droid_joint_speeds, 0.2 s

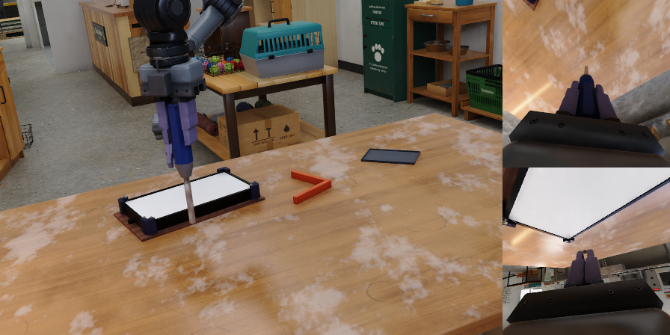R joints 40 40 -78 93 -33 -3 38, 423 -34 138, 12 71 -70, -99 17 0, 6. L joints 107 62 -125 118 -69 -2 -161, 400 339 306, 0 1 -100, -83 56 0, 30. Torso joints 573. Base. Camera 405 1283 583, -12 -93 -35, -98 16 -10

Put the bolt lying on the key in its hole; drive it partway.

[0.00, 0.00, 0.00, 0.00, 0.00, 0.00, 0.00, 0.93, 0.00, 0.00, 0.00, 0.00, 0.00, 0.00, 0.00, 1.00, 0.000, 0.000, 0.000, 0.00]
